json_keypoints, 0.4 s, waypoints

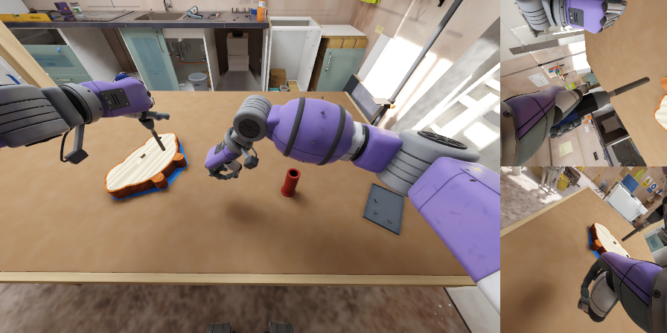R 473 65 850, 6 -16 -99, 12 98 -15, 0, tips 17 40 106, 19 52 109, 6 45 63, -10 43 56. L 587 278 1037, 88 33 -34, -35 94 0, 0, tips 63 -97 79, 21 -37 82, 5 -33 71, -11 -31 64. Base. Head 0 50. Camera 180 0 1253, 64 0 -77, 0 -100 0
{"right": {"points": [466.5, 84.7, 968.3, 472.1, 55.3, 851.7, 474.6, 75.0, 848.6], "thumb": [16.6, 40.2, 106.1], "index": [19.2, 51.6, 108.9], "middle": [6.5, 45.3, 62.7], "ring": [-10.0, 43.3, 56.0]}, "left": {"points": [481.5, 238.0, 1077.6, 583.8, 286.9, 1036.9, 590.8, 268.2, 1037.0], "thumb": [63.3, -97.2, 78.8], "index": [21.0, -37.3, 82.2], "middle": [5.1, -32.7, 71.1], "ring": [-11.2, -31.2, 63.9]}, "base": [0.0, 0.0, 0.000], "head": [0.000, 0.871]}

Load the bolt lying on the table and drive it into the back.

{"right": {"points": [446.4, 48.1, 988.9, 481.3, 40.1, 873.9, 476.7, 59.5, 872.9], "thumb": [19.0, 55.4, 95.6], "index": [22.3, 37.5, 99.3], "ring": [-9.9, 42.5, 56.6]}, "left": {"points": [481.4, 237.9, 1078.4, 583.4, 287.0, 1037.2, 590.5, 267.9, 1037.2], "thumb": [64.0, -96.2, 79.4], "index": [21.2, -37.5, 76.4], "middle": [4.9, -35.3, 66.1], "ring": [-11.3, -33.3, 60.2]}, "base": [0.0, -0.2, 0.000]}
